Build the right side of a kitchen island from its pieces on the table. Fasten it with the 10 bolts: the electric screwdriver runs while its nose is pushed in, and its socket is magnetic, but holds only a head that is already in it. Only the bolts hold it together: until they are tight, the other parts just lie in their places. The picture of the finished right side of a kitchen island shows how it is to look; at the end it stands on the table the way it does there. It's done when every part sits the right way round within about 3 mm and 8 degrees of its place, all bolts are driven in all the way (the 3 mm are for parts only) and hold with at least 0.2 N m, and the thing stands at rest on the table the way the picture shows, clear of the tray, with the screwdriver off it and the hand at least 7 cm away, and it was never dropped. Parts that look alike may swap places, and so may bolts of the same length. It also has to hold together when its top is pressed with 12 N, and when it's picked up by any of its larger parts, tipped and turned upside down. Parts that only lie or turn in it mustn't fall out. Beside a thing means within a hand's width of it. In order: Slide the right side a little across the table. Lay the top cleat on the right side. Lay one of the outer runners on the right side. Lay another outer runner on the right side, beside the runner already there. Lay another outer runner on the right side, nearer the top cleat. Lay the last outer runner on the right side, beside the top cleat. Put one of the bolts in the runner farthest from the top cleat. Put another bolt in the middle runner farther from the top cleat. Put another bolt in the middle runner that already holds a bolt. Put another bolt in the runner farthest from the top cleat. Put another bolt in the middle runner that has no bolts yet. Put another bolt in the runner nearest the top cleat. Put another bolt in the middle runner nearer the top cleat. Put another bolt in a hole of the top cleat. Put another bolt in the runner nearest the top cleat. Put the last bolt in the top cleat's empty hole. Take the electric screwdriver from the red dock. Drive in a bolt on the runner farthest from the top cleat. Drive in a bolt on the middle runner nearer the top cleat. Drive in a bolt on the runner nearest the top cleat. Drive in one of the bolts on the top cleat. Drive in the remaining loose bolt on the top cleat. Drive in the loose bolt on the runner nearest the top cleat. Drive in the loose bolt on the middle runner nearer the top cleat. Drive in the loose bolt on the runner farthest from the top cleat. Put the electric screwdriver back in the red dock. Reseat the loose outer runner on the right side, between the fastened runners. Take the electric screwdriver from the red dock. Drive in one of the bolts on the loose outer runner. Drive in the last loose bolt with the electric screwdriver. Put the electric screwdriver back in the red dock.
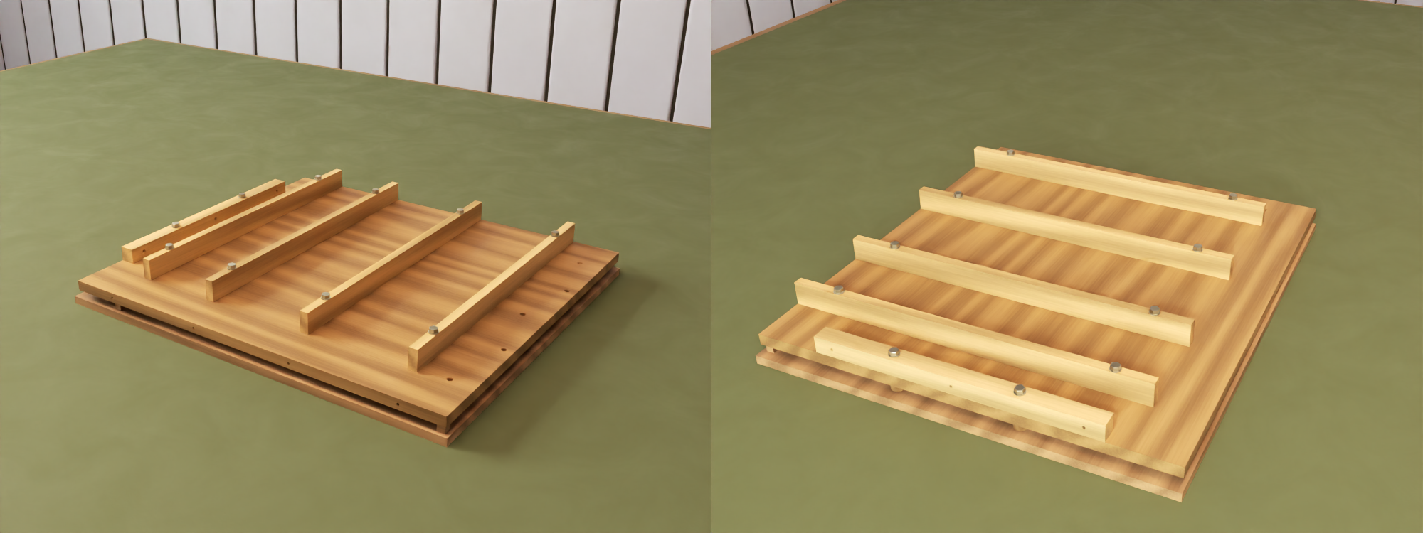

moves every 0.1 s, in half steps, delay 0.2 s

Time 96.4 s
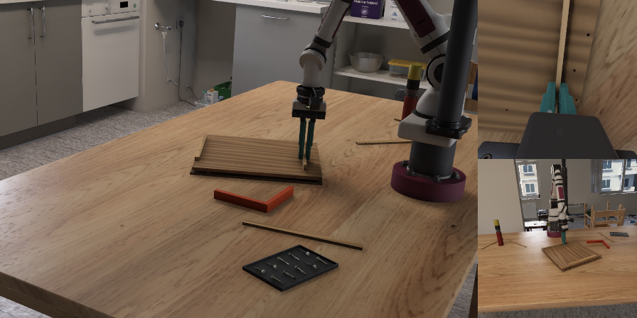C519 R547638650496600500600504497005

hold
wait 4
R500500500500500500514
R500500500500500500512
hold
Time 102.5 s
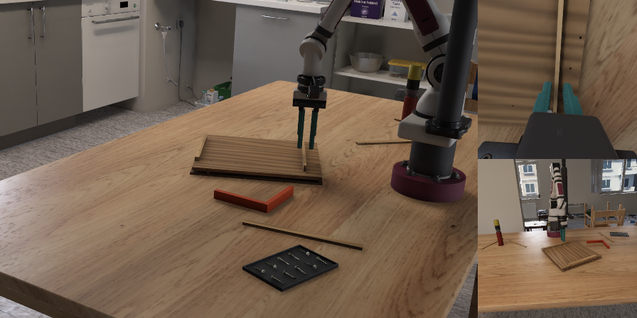C519 R548631653498600501599502489017

R529500562504548483500
R536502569506554482500
R540502572506558482500
R544502571505558481500
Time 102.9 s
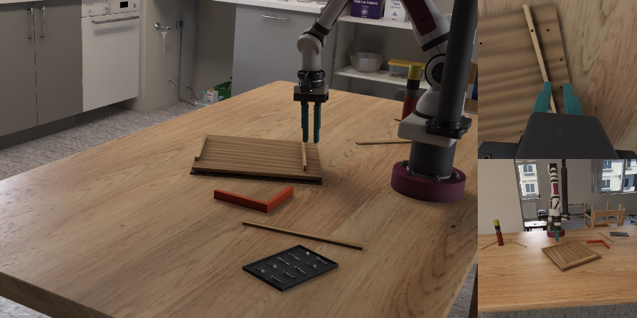C519 R555630665508600502590493458017

R547502572506560480500
R551500572506560480500
R555500570506558480500
R557500568506558480513
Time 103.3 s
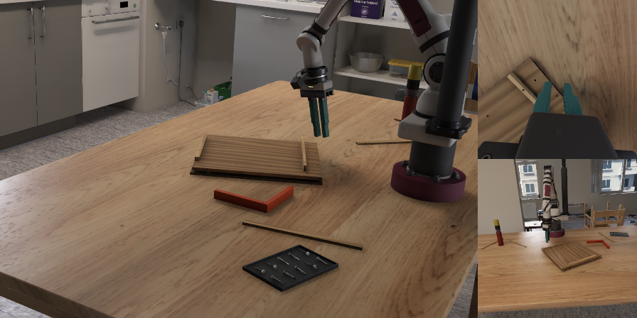C519 R565630678522598497563484424017

R558502567506560480500
R562502565506560480500
R564502561506558480500
R566502558506558480500
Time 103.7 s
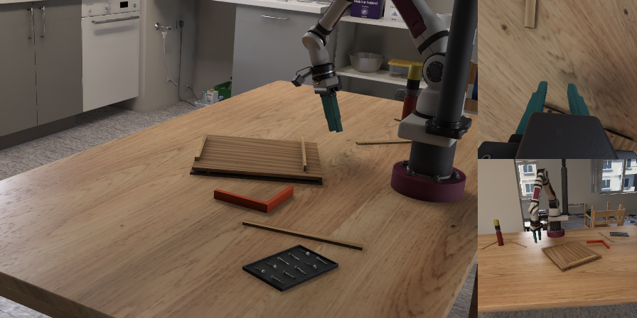C519 R577630691532594488523480405030

R570502556505558481500
R570502553505558481500
R570502548505556481500
R566502542506552482500
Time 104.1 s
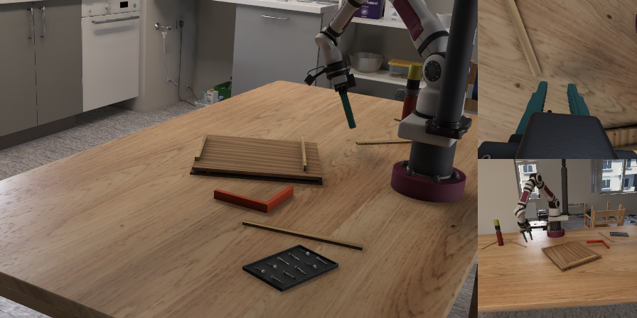C519 R590629701536590476480482404030

R557500535505542485500
R547500527503534486500
R535502518503524489500
R521502511503516493500
